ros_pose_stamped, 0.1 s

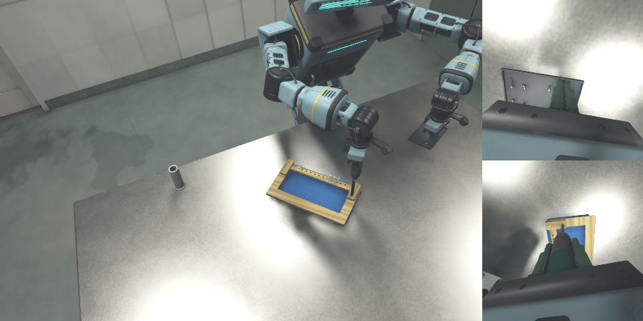R 646 -226 193, 1 0 -100, 72 -69 0, 36. L 534 204 15, 5 2 -100, 39 -92 0, 2. Base. Camera 1320 -745 1197, -65 13 -75, 33 93 -12
right_pose: {position: {x: 0.6457, y: -0.2257, z: 0.1926}, orientation: {x: 0.919, y: 0.394, z: 0.005, w: 0.000}}
right_gripper: {position: 0.0361}
left_pose: {position: {x: 0.5338, y: 0.2044, z: 0.0155}, orientation: {x: -0.980, y: -0.197, z: -0.025, w: 0.005}}
left_gripper: {position: 0.0018}
base: {forward: 0.0000, left: 0.0000, turn_left: 0.000}

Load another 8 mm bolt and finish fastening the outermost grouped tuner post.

right_pose: {position: {x: 0.6462, y: -0.2249, z: 0.1878}, orientation: {x: 0.919, y: 0.394, z: 0.007, w: -0.002}}
right_gripper: {position: 0.0000}
left_pose: {position: {x: 0.5339, y: 0.2045, z: 0.0145}, orientation: {x: -0.980, y: -0.197, z: -0.026, w: 0.004}}
left_gripper: {position: 0.0000}
base: {forward: -0.0001, left: -0.0002, turn_left: 0.000}
